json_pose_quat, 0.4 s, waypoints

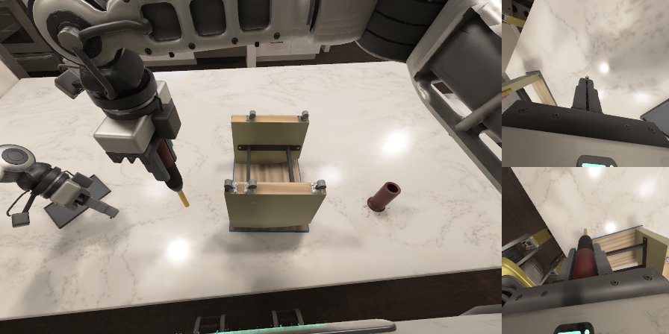R 339 122 1030, 0 0 -100, 99 -14 0, 30. L 369 329 815, -16 -59 -79, 54 62 -57, 2. Base. Head -4 53. Camera 114 -5 1309, 60 -4 -80, -7 -100 0
{"right": {"position": [0.339, 0.122, 1.030], "rotation": [0.001, 0.754, 0.657, 0.001], "gripper": 0.030}, "left": {"position": [0.369, 0.329, 0.815], "rotation": [0.017, 0.294, 0.900, -0.321], "gripper": 0.002}, "base": [0.000, 0.000, 0.000], "head": [-0.069, 0.923]}

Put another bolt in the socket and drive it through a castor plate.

{"right": {"position": [0.339, 0.124, 1.025], "rotation": [0.000, 0.754, 0.657, 0.002], "gripper": 0.020}, "left": {"position": [0.363, 0.282, 0.823], "rotation": [-0.086, 0.050, 0.908, -0.408], "gripper": 0.000}, "head": [-0.069, 0.922]}
